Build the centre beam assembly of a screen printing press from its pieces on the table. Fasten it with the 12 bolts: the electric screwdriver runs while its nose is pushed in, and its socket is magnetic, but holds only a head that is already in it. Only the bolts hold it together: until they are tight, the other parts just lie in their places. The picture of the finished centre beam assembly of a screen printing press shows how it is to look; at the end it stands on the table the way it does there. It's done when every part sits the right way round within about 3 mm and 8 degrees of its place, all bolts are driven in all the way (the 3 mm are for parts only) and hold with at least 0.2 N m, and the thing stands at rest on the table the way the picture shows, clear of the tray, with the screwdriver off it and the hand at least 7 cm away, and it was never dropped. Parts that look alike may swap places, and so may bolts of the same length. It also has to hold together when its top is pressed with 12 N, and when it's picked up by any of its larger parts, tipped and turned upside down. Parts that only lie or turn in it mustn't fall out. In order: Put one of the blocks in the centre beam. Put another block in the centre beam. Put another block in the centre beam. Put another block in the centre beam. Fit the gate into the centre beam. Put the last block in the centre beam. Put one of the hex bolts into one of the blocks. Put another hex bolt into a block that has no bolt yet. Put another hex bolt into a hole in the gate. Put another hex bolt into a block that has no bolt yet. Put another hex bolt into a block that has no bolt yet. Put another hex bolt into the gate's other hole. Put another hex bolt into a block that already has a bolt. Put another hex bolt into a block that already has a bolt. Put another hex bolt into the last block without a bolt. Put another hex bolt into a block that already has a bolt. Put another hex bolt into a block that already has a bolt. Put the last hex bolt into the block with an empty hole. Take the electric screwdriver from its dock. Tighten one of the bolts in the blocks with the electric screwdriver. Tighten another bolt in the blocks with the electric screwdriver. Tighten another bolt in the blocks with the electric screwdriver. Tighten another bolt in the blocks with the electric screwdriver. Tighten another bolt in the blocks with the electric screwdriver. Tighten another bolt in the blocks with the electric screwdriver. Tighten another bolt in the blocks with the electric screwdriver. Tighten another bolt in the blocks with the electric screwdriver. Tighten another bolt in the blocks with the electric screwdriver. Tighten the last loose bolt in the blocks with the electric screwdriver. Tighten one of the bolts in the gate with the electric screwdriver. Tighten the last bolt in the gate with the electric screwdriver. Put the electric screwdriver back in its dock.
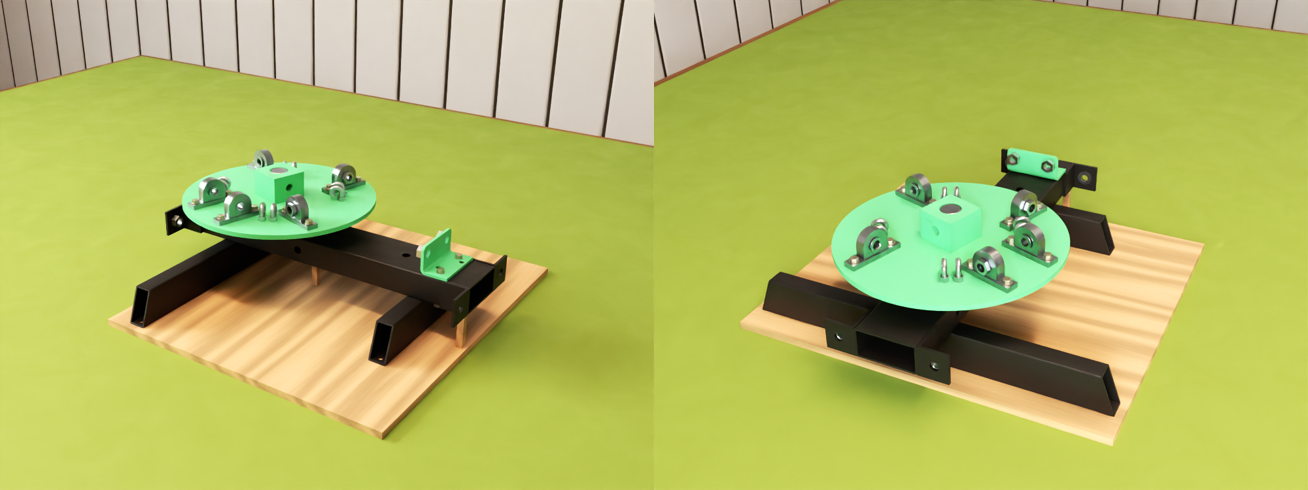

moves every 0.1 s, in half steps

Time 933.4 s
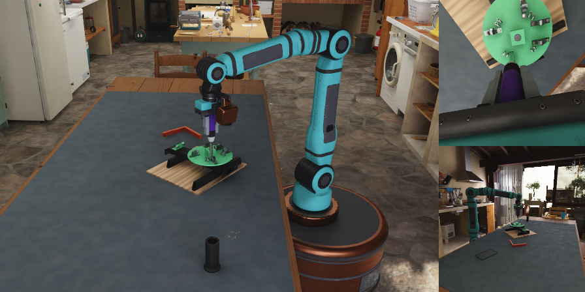C526 R495664621500600500580500561029

R503506502
hold
R502506501
R502506501
